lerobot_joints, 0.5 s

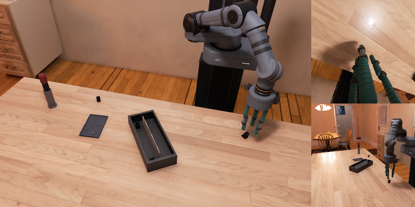R joints 76 -121 57 80 -13 51 -43, 411 164 77, 0 0 -100, 97 -25 0, 46. Torso joints 773. Base. Camera 1293 -24 886, -74 -21 -64, -26 96 -1
{"j1.pos": 75.9, "j2.pos": -121.3, "j3.pos": 56.8, "j4.pos": 79.8, "j5.pos": -13.4, "j6.pos": 50.7, "j7.pos": -43.2, "grip.pos": 36, "t1.pos": 772.7, "forward.pos": 0.0, "left.pos": 0.0, "turn_left.pos": 0.0}

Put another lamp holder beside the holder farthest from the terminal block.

{"j1.pos": 74.4, "j2.pos": -119.9, "j3.pos": 60.1, "j4.pos": 81.2, "j5.pos": -11.8, "j6.pos": 45.2, "j7.pos": -41.4, "grip.pos": 25, "t1.pos": 771.8, "forward.pos": 0.0, "left.pos": 0.0, "turn_left.pos": 0.0}
